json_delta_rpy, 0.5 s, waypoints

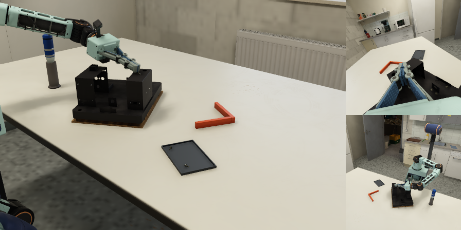R 538 -80 158, 5 -96 -26, -100 -5 0, 0. Base. Camera -203 -953 514, 66 62 -42, 69 -73 0

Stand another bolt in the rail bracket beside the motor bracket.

{"arm": {"position": {"x": -0.2, "y": -4.8, "z": -5.4}}, "base": {"forward": 0.0, "left": -0.2, "turn_left": 0.0}}
